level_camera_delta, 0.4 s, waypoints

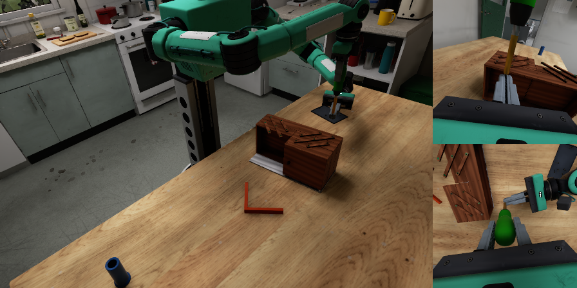R 382 431 881, 0 100 0, 60 0 80, 34. L 388 596 888, -48 15 -87, -88 0 48, 2. Base. Camera 1544, -6 61 79, 100 10 0

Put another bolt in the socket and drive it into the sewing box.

R501506500500500500466 L500497499499500500498 B500500500
